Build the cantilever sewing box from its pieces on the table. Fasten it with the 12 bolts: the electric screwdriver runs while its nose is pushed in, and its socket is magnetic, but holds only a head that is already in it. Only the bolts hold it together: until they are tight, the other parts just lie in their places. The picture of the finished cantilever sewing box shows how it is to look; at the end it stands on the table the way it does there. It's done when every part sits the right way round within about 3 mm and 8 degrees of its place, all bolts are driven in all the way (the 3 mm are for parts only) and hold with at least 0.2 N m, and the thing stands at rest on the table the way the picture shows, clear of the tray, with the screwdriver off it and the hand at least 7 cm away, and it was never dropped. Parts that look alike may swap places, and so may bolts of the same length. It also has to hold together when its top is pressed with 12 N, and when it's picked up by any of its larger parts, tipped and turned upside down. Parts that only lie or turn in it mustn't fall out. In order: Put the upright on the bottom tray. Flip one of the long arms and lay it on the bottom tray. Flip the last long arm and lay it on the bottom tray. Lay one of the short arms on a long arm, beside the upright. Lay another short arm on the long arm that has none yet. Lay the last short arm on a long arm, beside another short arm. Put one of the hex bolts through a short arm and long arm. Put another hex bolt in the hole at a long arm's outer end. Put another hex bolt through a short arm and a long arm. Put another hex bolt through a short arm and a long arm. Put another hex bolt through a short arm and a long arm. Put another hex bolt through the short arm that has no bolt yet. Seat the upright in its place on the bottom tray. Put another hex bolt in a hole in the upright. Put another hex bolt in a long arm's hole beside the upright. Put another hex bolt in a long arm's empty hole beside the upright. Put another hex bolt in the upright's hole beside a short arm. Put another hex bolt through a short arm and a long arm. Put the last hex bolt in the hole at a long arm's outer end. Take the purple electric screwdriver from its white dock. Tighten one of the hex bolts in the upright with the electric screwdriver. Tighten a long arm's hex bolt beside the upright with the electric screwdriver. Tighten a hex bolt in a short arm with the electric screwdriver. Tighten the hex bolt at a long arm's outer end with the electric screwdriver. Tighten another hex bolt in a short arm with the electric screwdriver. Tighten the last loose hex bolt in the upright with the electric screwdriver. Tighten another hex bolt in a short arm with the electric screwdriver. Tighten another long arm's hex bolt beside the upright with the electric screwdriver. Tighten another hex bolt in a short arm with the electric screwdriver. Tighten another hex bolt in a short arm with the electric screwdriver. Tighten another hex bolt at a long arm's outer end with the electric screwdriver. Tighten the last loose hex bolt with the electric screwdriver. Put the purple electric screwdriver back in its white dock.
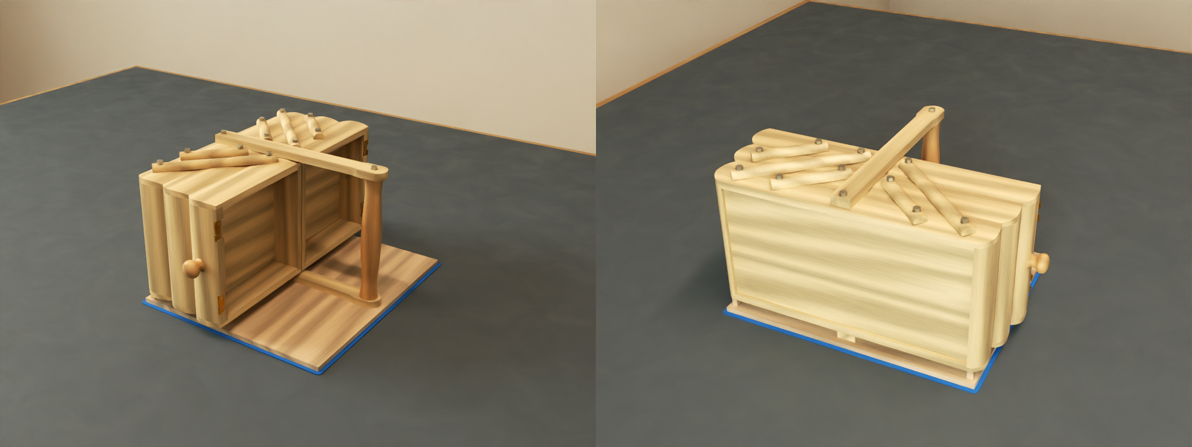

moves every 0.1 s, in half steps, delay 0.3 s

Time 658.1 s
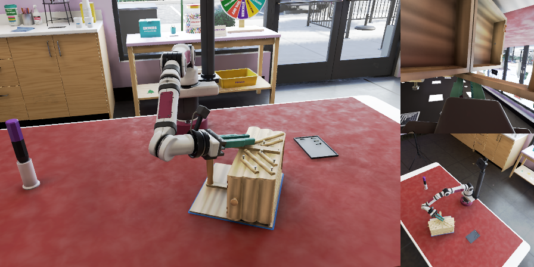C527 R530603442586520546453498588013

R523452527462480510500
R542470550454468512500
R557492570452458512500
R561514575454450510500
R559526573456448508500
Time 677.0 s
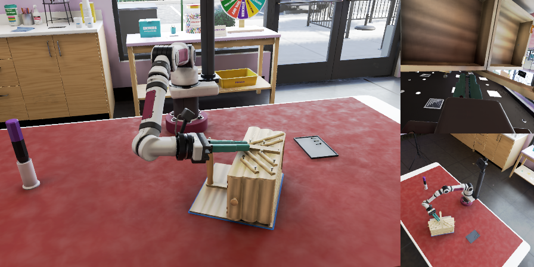C527 R525602431597514520480504598006

hold
hold
hold
hold
hold
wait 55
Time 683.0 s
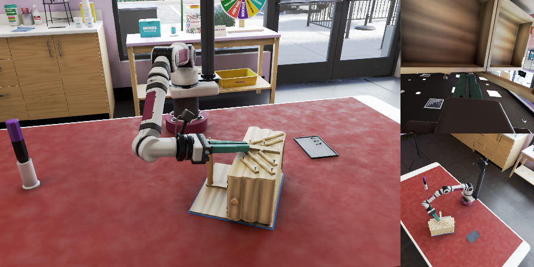C527 R525602431597514520480504598006

hold
hold
hold
hold
hold
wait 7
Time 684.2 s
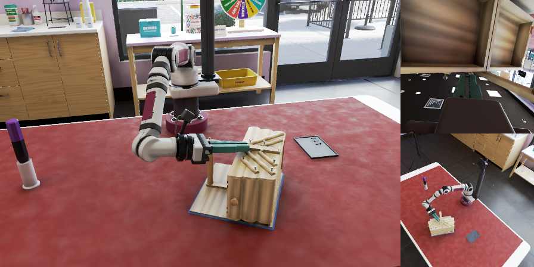C527 R525602431597514520480504598006

hold
hold
hold
hold
hold
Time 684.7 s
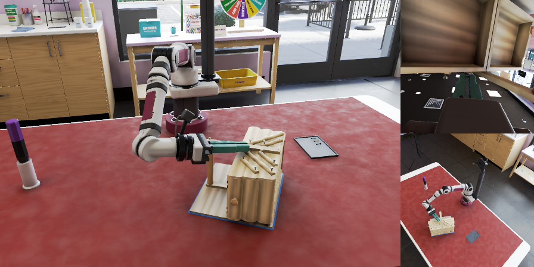C527 R525602431597514520480504598006

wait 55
R500502500500500500514
R500502500500500500507
hold
hold
R500498500
R498486500500498504500
R496468500502498508500
